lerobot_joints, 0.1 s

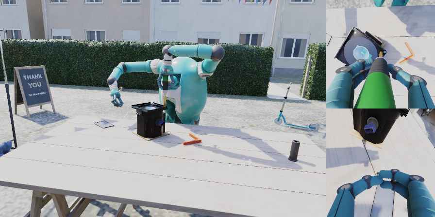R joints 49 81 -57 107 116 -42 2, 446 -234 147, 22 64 -73, 91 13 39, 0, tips 0 -5 128, 12 5 130, -12 5 130. L joints 109 67 -78 118 113 -86 10, 362 141 334, 1 -4 -100, -45 89 -4, 26, tips 0 21 144, 12 -22 146, -12 -21 146. Torso joints 488. Base. Camera 1506 1073 587, -74 -62 -26, -64 76 3
{"right_j1.pos": 49.2, "right_j2.pos": 81.0, "right_j3.pos": -57.2, "right_j4.pos": 106.8, "right_j5.pos": 115.8, "right_j6.pos": -41.9, "right_j7.pos": 2.5, "right_grip.pos": 0, "right_thumb_x.pos": 0.0, "right_thumb_y.pos": -4.6, "right_thumb_z.pos": 128.3, "right_index_x.pos": 11.5, "right_index_y.pos": 4.9, "right_index_z.pos": 129.6, "right_middle_x.pos": -11.5, "right_middle_y.pos": 5.4, "right_middle_z.pos": 129.6, "left_j1.pos": 109.3, "left_j2.pos": 67.2, "left_j3.pos": -78.3, "left_j4.pos": 118.4, "left_j5.pos": 113.0, "left_j6.pos": -85.9, "left_j7.pos": 10.5, "left_grip.pos": 21, "left_thumb_x.pos": 0.0, "left_thumb_y.pos": 21.4, "left_thumb_z.pos": 144.2, "left_index_x.pos": 11.5, "left_index_y.pos": -22.2, "left_index_z.pos": 145.6, "left_middle_x.pos": -11.5, "left_middle_y.pos": -20.8, "left_middle_z.pos": 145.6, "t1.pos": 487.6, "forward.pos": 0.0, "left.pos": 0.0, "turn_left.pos": 0.0}

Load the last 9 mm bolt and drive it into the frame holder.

{"right_j1.pos": 46.6, "right_j2.pos": 83.1, "right_j3.pos": -56.3, "right_j4.pos": 110.8, "right_j5.pos": 123.9, "right_j6.pos": -35.8, "right_j7.pos": 19.1, "right_grip.pos": 0, "right_thumb_x.pos": 0.0, "right_thumb_y.pos": -3.3, "right_thumb_z.pos": 127.7, "right_index_x.pos": 11.5, "right_index_y.pos": 3.2, "right_index_z.pos": 128.6, "right_middle_x.pos": -11.5, "right_middle_y.pos": 4.5, "right_middle_z.pos": 129.2, "left_j1.pos": 108.9, "left_j2.pos": 67.1, "left_j3.pos": -78.6, "left_j4.pos": 118.5, "left_j5.pos": 112.8, "left_j6.pos": -85.6, "left_j7.pos": 10.5, "left_grip.pos": 9, "left_thumb_x.pos": 0.0, "left_thumb_y.pos": 0.5, "left_thumb_z.pos": 135.4, "left_index_x.pos": 11.5, "left_index_y.pos": -5.1, "left_index_z.pos": 140.5, "left_middle_x.pos": -11.5, "left_middle_y.pos": -5.8, "left_middle_z.pos": 140.7, "t1.pos": 487.4, "forward.pos": -0.1, "left.pos": 0.1, "turn_left.pos": 0.0}
